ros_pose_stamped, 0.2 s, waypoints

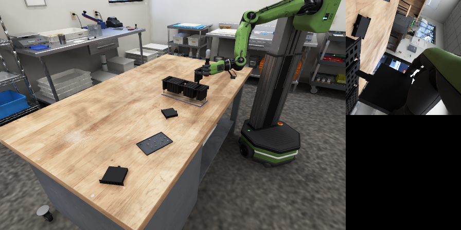R 107 -827 214, -77 -61 -21, 61 -79 5, 48, tips 16 4 125, 16 89 126, 6 45 63, -10 43 56. Base. Camera 1111 -1306 606, -81 25 -54, 29 96 0
pose: {position: {x: 0.1071, y: -0.8271, z: 0.2137}, orientation: {x: 0.742, y: 0.235, z: -0.587, w: 0.222}}
gripper: {position: 0.0480}
thumb: {thumb_x: 0.0155, thumb_y: 0.0040, thumb_z: 0.1247}
index: {index_x: 0.0155, index_y: 0.0894, index_z: 0.1256}
middle: {middle_x: 0.0061, middle_y: 0.0446, middle_z: 0.0633}
ring: {ring_x: -0.0099, ring_y: 0.0427, ring_z: 0.0556}
base: {forward: 0.0000, left: 0.0000, turn_left: 0.000}

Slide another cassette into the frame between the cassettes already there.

pose: {position: {x: 0.1015, y: -0.8245, z: 0.2109}, orientation: {x: 0.742, y: 0.235, z: -0.588, w: 0.221}}
gripper: {position: 0.0334}
thumb: {thumb_x: 0.0169, thumb_y: 0.0342, thumb_z: 0.1216}
index: {index_x: 0.0172, index_y: 0.0610, index_z: 0.1231}
middle: {middle_x: 0.0061, middle_y: 0.0447, middle_z: 0.0632}
